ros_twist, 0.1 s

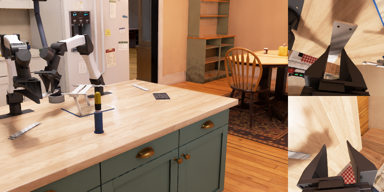R 511 -381 187, 56 -17 -81, 80 -17 58, 52. L 205 -156 132, 20 -48 -85, 87 48 -7, 30. Camera 1772 -1031 548, -67 70 -25, 72 69 0

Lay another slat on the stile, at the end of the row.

right_twist: {linear: {x: 0.000, y: 0.000, z: 0.000}, angular: {x: 0.00, y: 0.00, z: 0.00}}
right_gripper: {position: 0.052}
left_twist: {linear: {x: 0.011, y: 0.151, z: 0.104}, angular: {x: -0.10, y: 0.07, z: 0.31}}
left_gripper: {position: 0.020}
